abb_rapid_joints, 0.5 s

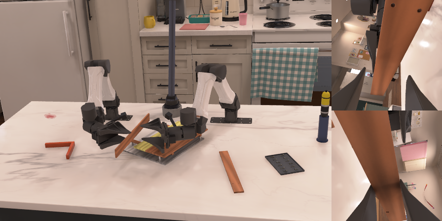R joints 8 35 109 -44 39 84, 541 -69 894, 50 86 -10, 7 8 99, 34. L joints 18 40 107 -56 38 93, 502 -17 895, 34 -94 0, -5 -1 -100, 56. Camera 2036 417 1634, -90 -20 -38, -19 98 -6
T_ROB_R: MoveAbsJ [8.2,34.5,108.6,-43.9,38.9,84.0], vmax, fine, tool0;
T_ROB_R: g_MoveTo 34.2;
T_ROB_L: MoveAbsJ [18.4,40.2,106.6,-56.5,38.0,92.8], vmax, fine, tool0;
T_ROB_L: g_MoveTo 55.7;

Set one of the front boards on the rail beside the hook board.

T_ROB_R: g_MoveTo 29.4;
T_ROB_L: MoveAbsJ [18.4,40.4,106.6,-56.5,38.0,92.8], vmax, fine, tool0;
T_ROB_L: g_MoveTo 51.7;
